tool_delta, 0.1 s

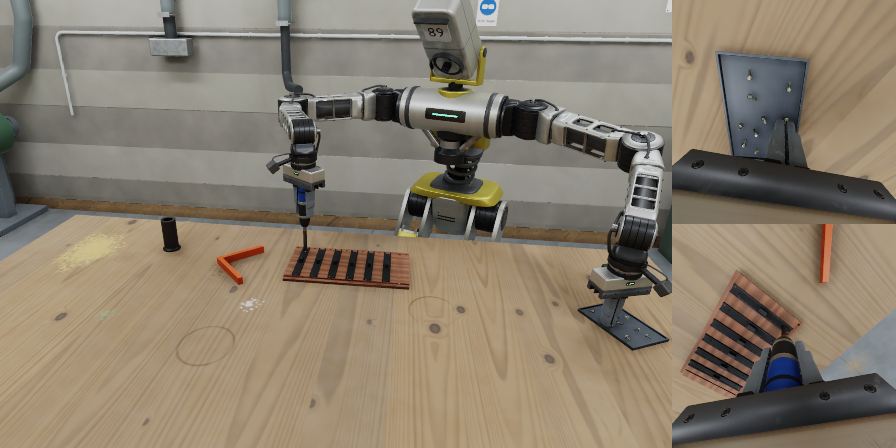R -80 490 1198, 0 100 0, -70 0 72, 32. L 582 607 881, -1 100 5, -98 0 -17, 2. Base. Camera 623, 0 40 91, 100 -1 0

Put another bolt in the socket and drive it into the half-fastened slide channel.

R500500500500500500490 L499501496500500501498 B500500500
